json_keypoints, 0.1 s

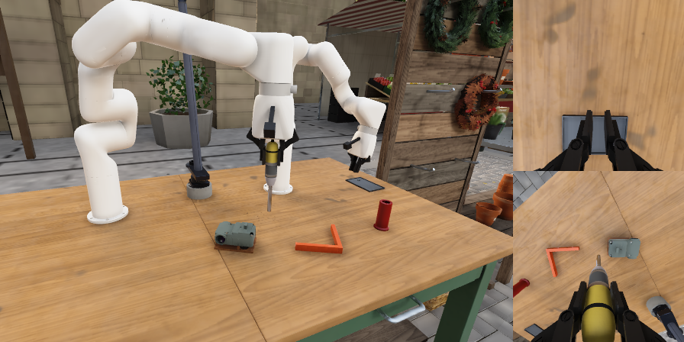R 434 95 279, 0 0 -100, -53 -85 0, 31. L 157 658 99, -2 -23 -97, -100 -8 4, 16. Camera 1054 -230 480, -86 39 -33, 41 91 3
{"right": {"points": [433.8, 95.2, 398.7, 447.4, 117.1, 278.8, 420.1, 73.6, 278.7]}, "left": {"points": [159.3, 685.3, 215.6, 138.8, 656.2, 99.7, 174.3, 659.0, 98.2]}}

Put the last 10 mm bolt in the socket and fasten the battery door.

{"right": {"points": [433.8, 95.0, 399.5, 439.0, 103.6, 279.6, 428.4, 86.6, 279.5]}, "left": {"points": [137.5, 717.1, 206.5, 119.9, 702.6, 87.5, 152.3, 705.7, 86.8]}}
